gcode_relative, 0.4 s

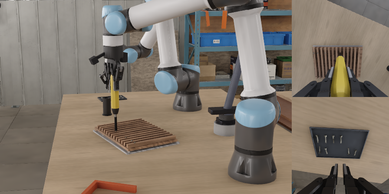R 441 -719 72, 9 -31 -95, 96 27 0, 12. L 464 12 228, -1 -1 -100, 36 -93 0, 29. Camera 569 1569 539, -14 -96 -23, -99 15 0

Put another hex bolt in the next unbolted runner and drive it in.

T2 G91 G1 X0.0 Y0.0 Z-0.9 A0.0 B0.0 C0.0 S19.4
